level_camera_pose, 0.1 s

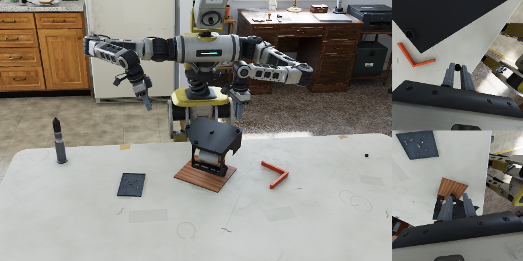R -168 744 1502, 33 94 5, -13 0 99, 24. L 207 826 1600, 1 100 0, -34 0 94, 15. Base. Camera 1037, 1 49 87, 100 -3 0
R458686625533594505487500599024 L552707650501600500466500594015 B500500500

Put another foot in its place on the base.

R458686625533594504487500599024 L538702649500600500481500598000
